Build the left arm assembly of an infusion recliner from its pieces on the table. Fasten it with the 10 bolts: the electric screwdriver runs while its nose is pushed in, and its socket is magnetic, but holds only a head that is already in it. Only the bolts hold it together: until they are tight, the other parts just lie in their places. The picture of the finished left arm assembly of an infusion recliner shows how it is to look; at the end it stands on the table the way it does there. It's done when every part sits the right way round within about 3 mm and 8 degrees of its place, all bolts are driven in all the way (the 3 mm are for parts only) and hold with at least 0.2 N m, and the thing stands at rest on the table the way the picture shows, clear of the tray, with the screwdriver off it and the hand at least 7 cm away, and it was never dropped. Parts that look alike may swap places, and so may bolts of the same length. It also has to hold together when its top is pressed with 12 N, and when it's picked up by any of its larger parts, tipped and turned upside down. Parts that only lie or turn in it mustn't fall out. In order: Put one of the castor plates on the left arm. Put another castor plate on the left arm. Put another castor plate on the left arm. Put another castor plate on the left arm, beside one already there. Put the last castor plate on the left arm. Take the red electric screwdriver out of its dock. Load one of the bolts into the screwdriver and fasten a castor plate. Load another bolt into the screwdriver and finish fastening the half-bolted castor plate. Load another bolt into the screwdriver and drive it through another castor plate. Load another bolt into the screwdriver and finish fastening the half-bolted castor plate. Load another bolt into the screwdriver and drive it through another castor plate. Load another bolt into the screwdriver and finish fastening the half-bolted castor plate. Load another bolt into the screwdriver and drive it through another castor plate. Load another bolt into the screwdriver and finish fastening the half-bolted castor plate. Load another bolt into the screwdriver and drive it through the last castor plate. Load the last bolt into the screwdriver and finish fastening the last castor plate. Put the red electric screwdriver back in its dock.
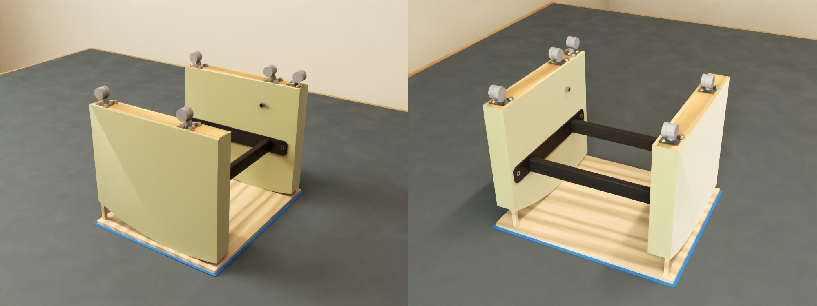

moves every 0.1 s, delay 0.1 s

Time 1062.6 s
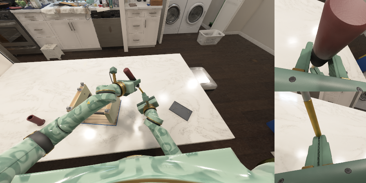C552 R510629345483530594587459529001e555616230 L499600347557539573582463456029e413599267

hold
hold
hold
hold
hold
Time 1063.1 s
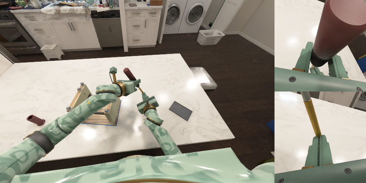C552 R510629345483530594587459529001e555616230 L499600347557539573582463456029e413599267

hold
hold
hold
hold
hold
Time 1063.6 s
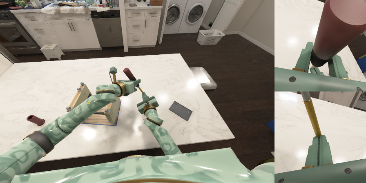C552 R510629345483530594587459529001e555616230 L499600347557539573582463456029e413599267

hold
hold
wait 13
R500500500500500500514
R500500500500500500511
hold
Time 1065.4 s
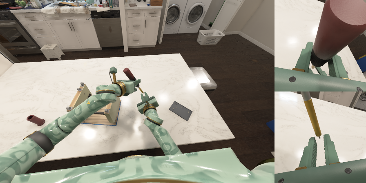C552 R510629345483530594587459529015e555616230 L499600347557539573582463456029e413599267

hold
hold
R501500498 L499496499
R501500497 L497493499
R503500494500500499500 L493488499
R506502490499499497504 L488484500500499501500
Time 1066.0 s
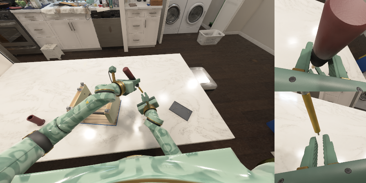C552 R511629345483530594587459529012e555616230 L498598347557539573582463456029e412599268

R511505489497496490500 L478482501500498502500
R517509490495493483506 L468482502499497504500
R522512494492490475500 L459483504499495505500
R526515498489486468504 L453484505498494506500
R528516500488482465500 L449485506498493507500
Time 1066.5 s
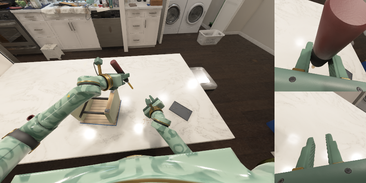C552 R520634340483544588566438543026e568615231 L482589349549543575587467462029e403593268

R529517500487479465500e548488538 L449486507498493507500e470476496
R529516500487476467500 L449489506498494507500
R530516501486474468500 L448492506498494508500
R530516501486473470500 L447497505498493508500
R530516500485471472500 L446499505498493507500
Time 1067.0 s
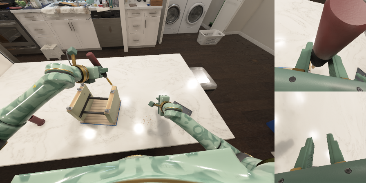C552 R535644340487573567494432573026e593608250 L454583352534552578594479474029e387581265

R529515499485469475500 L447500505498493507500
R529514499485468477500 L447499506498493507500
R530514500484466479500 L447499506498494507500
R529513500484464481500 L447500505498494507500
R529513499484463484500e507482521 L452503504498494506500
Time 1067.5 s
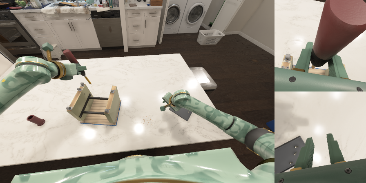C552 R552652340493593537426470560026e608594268 L424584355516559579599490487029e375571256

R529513498483464487500 L459506503498495506500
R528513498484465490500 L470510502498496504500
R526513499485467493500 L481512501499497503500
R519514499488474495500 L491510500
R512515499492482497500 L497507500
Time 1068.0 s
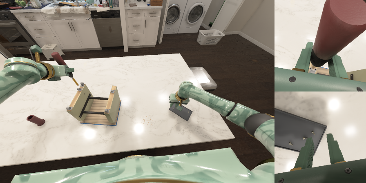C553 R567660339499600505400499505026e609586278 L407589357506562578600498494029e372567251

R507512499496491498500 L500503499
R503508499498497499500 L501500499
R501504500500499500500
R500501500
hold
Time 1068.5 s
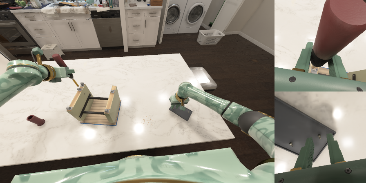C553 R569665339501600499400501492026e606587281 L407591357506562578600498494029e372568250

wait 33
L500499499
L500500498
L500502498
L500505498
L500506498
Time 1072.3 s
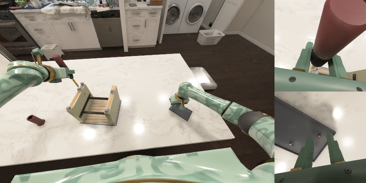C552 R569665339501600500400501492026e606587280 L407592356506562578600498494029e372568250

L500505498
L500503499
L500502499
L500501499
L500500499
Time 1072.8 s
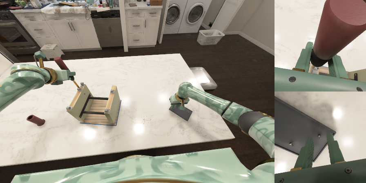C553 R569665339501600500400501492026e606587280 L407594356506562578600498494029e372569249

L500500499
L500501499
hold
L500500500
L500500500
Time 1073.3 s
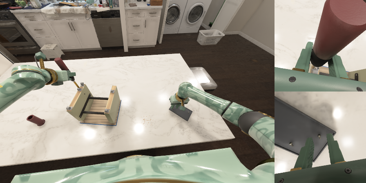C553 R569665339501600500400501492026e606587280 L407595356506562578600498494029e372569249

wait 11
L501499499
L501501499
L500504499
L500505499
L500505499
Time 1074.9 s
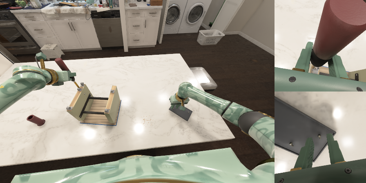C552 R569665339501600500400501492026e606587281 L407596356505562578600499494029e372570249

L500504500
hold
hold
hold
L500504500
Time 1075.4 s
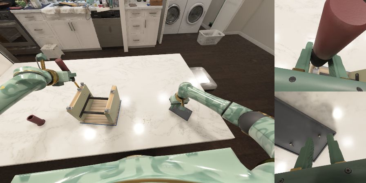C552 R569665339501600500400501492026e606587281 L407596356505562578600499494029e372570249

L500505500
hold
hold
hold
L500505500
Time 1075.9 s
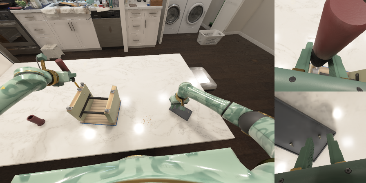C552 R569665339501600500400501492026e606587281 L407597356505562578600499494029e372570249

hold
hold
hold
hold
L500505500
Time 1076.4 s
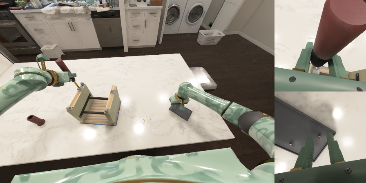C552 R569665339501600500400501492026e606587281 L407597356505562578600499494029e372570249

hold
hold
hold
hold
L500505500
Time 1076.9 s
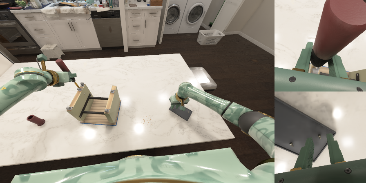C552 R569665339501600500400501492026e606587281 L407597356505562578600499494029e372570249

hold
hold
hold
R500501500500500500484
R501504499
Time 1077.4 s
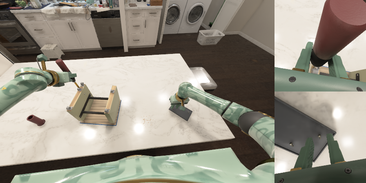C552 R569665339501600500400501492026e606587281 L407597356505562578600499494029e372570249

R501507499500499499500 L500505500
R500510500
R499510501
R500507501
R500503500
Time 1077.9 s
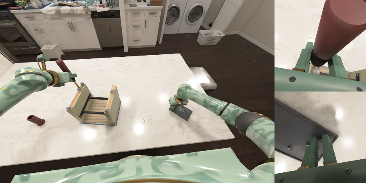C552 R570669339502600500400501491010e604589281 L407597356505562578600498494029e372570249

hold
hold
R500500501500500500497
hold
hold
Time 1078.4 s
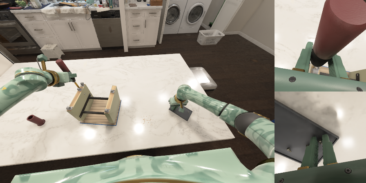C552 R570670339502600500400502491006e604589281 L407597356505562578600498494029e372570249

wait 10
R500498500
R500495499
R503493497500505500500
R509492493500515500500
R514493489500524500500
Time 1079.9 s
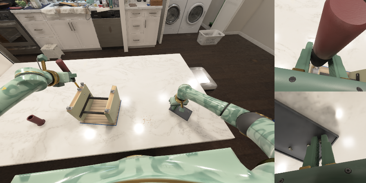C552 R570668338501600500400501494006e605588280 L407598356505562578600498494029e372570249

R518498485500530500500
R517503486500529500500
R511507491500520500500
R505509495499511500500
R502506498
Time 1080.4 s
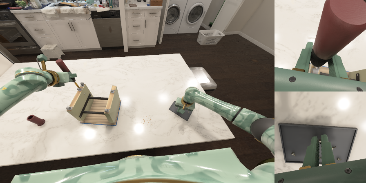C552 R578668332501600500408501540006e612586274 L407597356505562578600499494029e372570249

R500503499
hold
hold
hold
hold
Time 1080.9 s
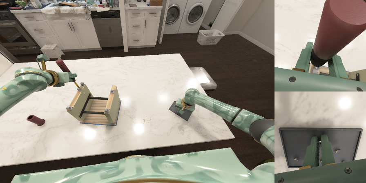C552 R578670331501600499410501543006e612587273 L407597356505562578600499494029e372570249

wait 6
R500500501500500500504
hold
R500499500
R500497500
R500494501500500500510
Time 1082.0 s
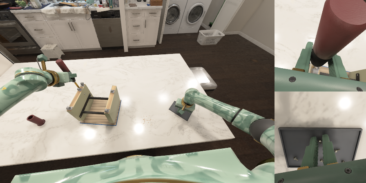C552 R578670331501600499410501543010e612587274 L407597356505562578600499494029e372570249

R501490504
R502489506 L500505500
R502491507
R502495506
hold
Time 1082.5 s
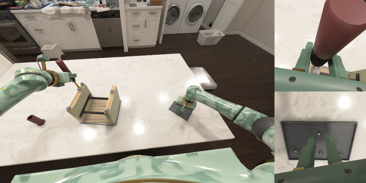C552 R579666333501600499410501543020e613585275 L407598356505562578600499494029e372570249

R500499501500500500504
hold
R500499501500500500497
hold
R500500500
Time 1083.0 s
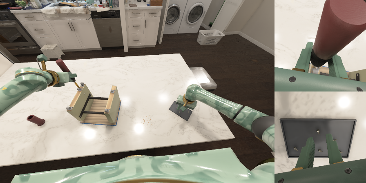C552 R579665334501600499410501543022e613585275 L407598356505562578600498494029e372570249

hold
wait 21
R500501500500500500487
R500503500
R501506500501500499500
R501509500
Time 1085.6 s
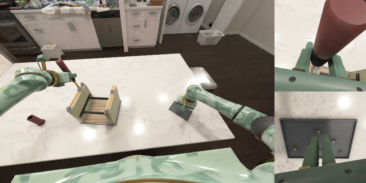C552 R580666334501600499410501543007e612585275 L407598356505562578600499494029e372570249

R500510500500499500500
R500508500
R499505500
R500504500
hold
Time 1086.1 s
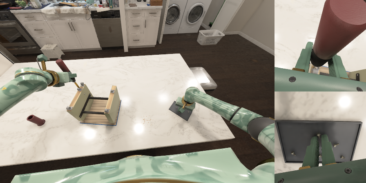C552 R580670334501600499410501543007e611587275 L407598356505562578600499494029e372570249

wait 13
R500499500
hold
hold
R499500500
hold
hold
hold
hold
hold
hold
hold
hold
R500500500500500500493
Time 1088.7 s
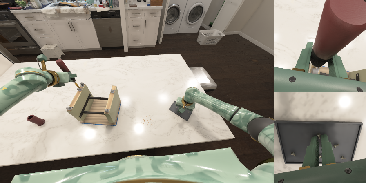C552 R580670334501600499410501543007e611587275 L407598356505562578600499494029e372570249

hold
hold
hold
hold
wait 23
R500498500 L500504500
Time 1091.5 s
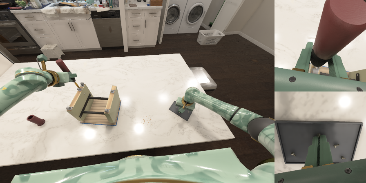C552 R580670334501600499410501543002e611587275 L407598356505562578600499494029e372570249

R500495500 L500502500
R497490501501502501500 L500498500
R491484502502506503500 L500493500
R482481503504511506500 L500486500
R472479504507518510500 L501476501
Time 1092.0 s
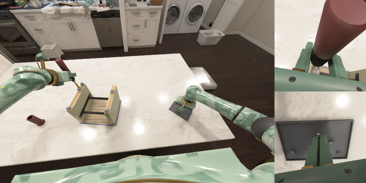C553 R577665334498600502413498548002e613585274 L407596356506563578600498494029e372570249

R462479505508525515500 L505474502500501499500
R454479508508529519500e499509488 L511476506501501498500
R450480509508531521500 L520481509501502497500
R449479508507531524500 L532486511502504496500
R451478508505530526500 L540491511502505495500
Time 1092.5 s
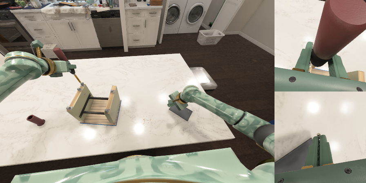C553 R554653339473593524454466582002e613588269 L413584360510561578600495492029e373568254

R451478508503529528500 L546496510502505495500
R450478508501527529500 L549498508502505494500
R451478508499525530500e471529482 L549498507502505494500
R453478508498523530500 L549498507503506494500
R459480506498520527500 L549499507503506494500
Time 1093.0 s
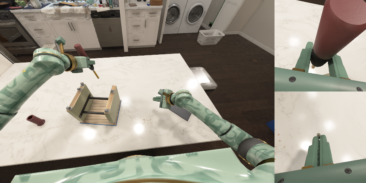C553 R526641343446570547523459588002e603600261 L439582365524557579597485482029e384574267

R466482505498515523500 L549500505502506494500
R477487503499510516500 L547502499502505494500
R486492501499505509500 L545505491502505494500
R493495499 L543508484502506493500
R497497499 L543510479502506493500
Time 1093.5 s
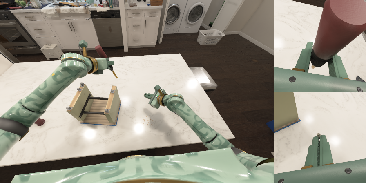C553 R512633346437553557552473581002e589609255 L465584365538550578592475471029e397582274

R499498499500500500500 L543512477502506494500
L542512476502506494500
L541512476501506494500
L539513478501505495500
L533513482501504496500
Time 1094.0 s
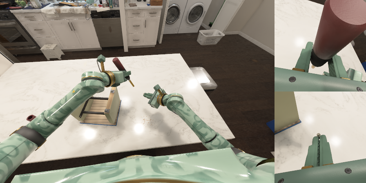C552 R512633346437553557552474581002e589610255 L488591352552543574585466460029e406593271

L527515485501503497500
L518514491501502498500
L511512495
L505508499
L502504500
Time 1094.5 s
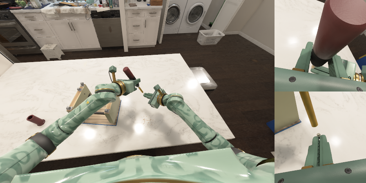C552 R512633346437553557552474581002e589609255 L499599347556539573582463456029e414600266

L501501499
hold
hold
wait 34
Re510494507
Re521487515
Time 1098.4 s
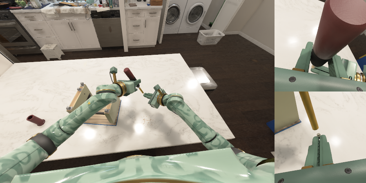C552 R512633346437553557552474581002e589609255 L500600347556539573582463456029e415601266

Re524483519
Re522482520
R500498499e517485516
R499497498
R499496499
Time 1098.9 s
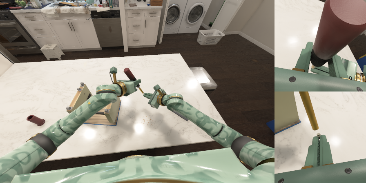C553 R512633346438553557552473581002e599602264 L500600347556539573582463456029e415601266

R498494499
R498493499
R497494499
R498495499
R499497500
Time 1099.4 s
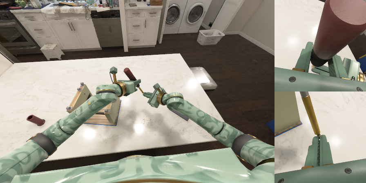C552 R511630345437553557552474581002e599601265 L500600347556539573582463456029e415601266

R499498500501501500500
R499498499502503500500
R499498498503505501500
R499497499503507501500
R500497500504508501500
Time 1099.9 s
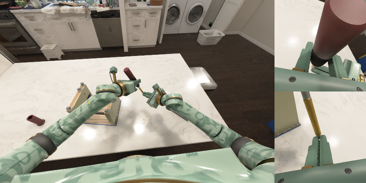C553 R510629345440552561555472578002e597604262 L499600347556540572582463456029e415601266

R500497500505509501500
R499498500506511501500
R498498500507513501500 L500500500500500500500
R498498500507514501500
R499498499507514501500
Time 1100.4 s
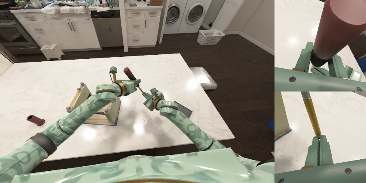C552 R510629345453545576570466563002e584612249 L499599347556540572582463457029e415601266

R500498499507515501500 L501500499
R500498500507515501500
R500499500507514501500
R500499499506512500500e465499481
R500500499504509500500
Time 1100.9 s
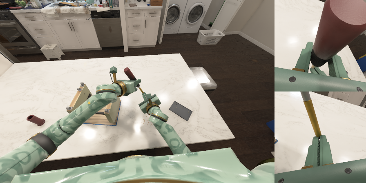C552 R511629345476534591584461537002e561616233 L500600347556540572582463457029e415601266

hold
R500500500
R500499500500500500500e502500502
hold
hold
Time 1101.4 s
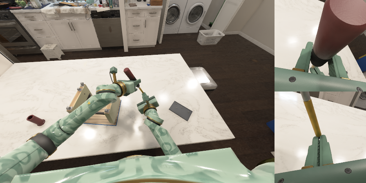C552 R511629345483531594587460529002e555616230 L500600347557539572582463456029e415601266

hold
hold
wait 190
R500500500500500500515
R500500500500500500510
hold
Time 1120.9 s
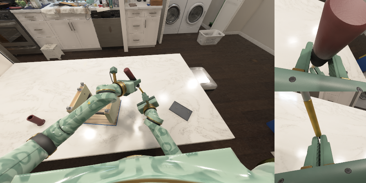C552 R511629345483531594587460529014e555616230 L500600347557539572582463456029e415601266

R500500499
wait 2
L499498500
R501500498 L498495500
R502500495 L495491499e492494504
R504501492500500501500 L491486499
R507503490497499505503 L484483500
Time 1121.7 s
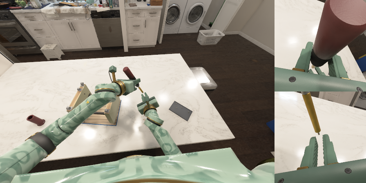C553 R511629344483531594587460529012e555615229 L499598347557539572582463457029e413600267

R511506489493498510500 L475482501
R514508492488497517507 L466483502
R516510496483496523500 L459485503
R518512499479497526503 L454487505500499501500
R520512501476499527500 L452487506499497503500
